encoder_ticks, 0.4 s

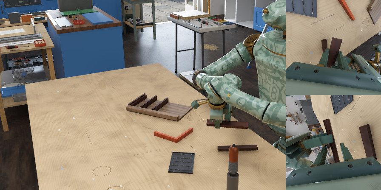R joints 71 22 -77 125 41 -70 -23, 465 101 907, 51 72 -47, -27 -38 -88, 44. L joints 87 33 -67 92 140 -114 62, 502 91 905, -27 -39 -88, -51 -72 47, 28. Torso joints 215. Base. Camera 1199 1295 1598, -28 -88 -38, -94 32 -6
2856,2295,1171,3469,2517,1249,1782,44,3043,2418,1286,3099,3644,749,2756,28,215,0,0,2048

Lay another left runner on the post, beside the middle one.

2854,2280,1167,3444,2507,1262,1774,44,3043,2418,1286,3099,3645,749,2756,17,215,0,0,2048
